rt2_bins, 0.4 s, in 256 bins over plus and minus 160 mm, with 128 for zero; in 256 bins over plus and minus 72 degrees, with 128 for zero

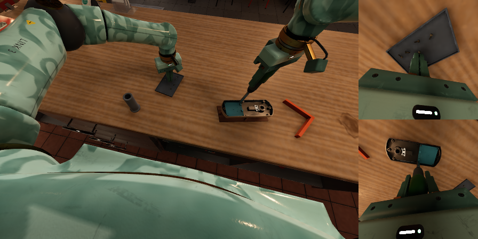R 503 -181 180, 0 0 -100, -59 81 0, 35. L 593 162 15, 0 0 -100, -55 84 0, 2. Base. Camera 168 13 491, 40 9 -91, 23 -97 0

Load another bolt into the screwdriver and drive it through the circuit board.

0 127 127 128 128 128 128 197 128 128 128 128 128 128 255 128 128 128
